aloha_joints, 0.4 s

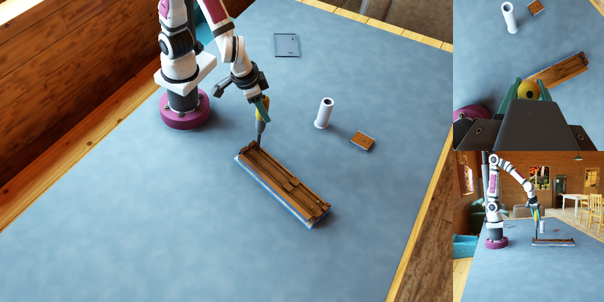R joints 19 1 134 20 46 -98, 308 -19 191, 28 26 -92, 68 -73 0, 34. Camera 606 -670 946, -33 51 -80, 84 55 0
[0.330, 0.010, 2.332, 0.348, 0.803, -1.707, 0.43]

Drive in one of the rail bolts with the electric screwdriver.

[0.328, 0.017, 2.338, 0.358, 0.791, -1.710, 0.31]
